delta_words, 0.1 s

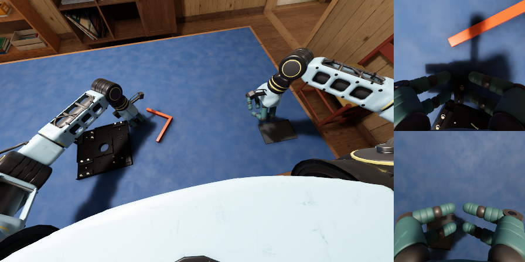R 223 503 327, -20 98 -7, -32 0 95, 10, tips 19 -13 109, 19 13 109, -19 13 109, -19 -13 109. L -273 607 355, 9 99 8, 67 0 -74, 25, tips 19 21 109, 19 -20 110, -19 -21 110, -19 21 109. Base. Camera 1371, 0 90 44, 100 0 0

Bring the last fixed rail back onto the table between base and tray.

R right 0t500500500i500500500m500500500r500500500 L down 4 tipaway 0 open 1t500500500i500500500m500500500r500500500 B500500500
